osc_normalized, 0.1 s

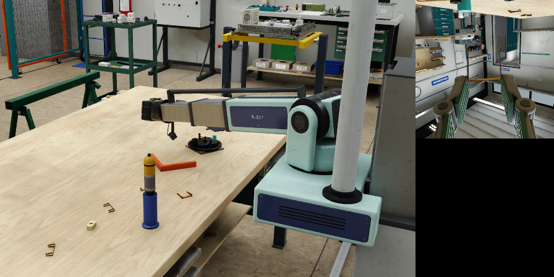R 594 -478 889, -57 -80 -20, 81 -58 1, 36. Base. Camera -204 1298 1488, 38 -86 -34, -91 -41 2

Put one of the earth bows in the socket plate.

[0.002, 0.001, -0.003, -0.003, 0.004, 0.003, 0.36, 0.000, 0.000, 0.000]
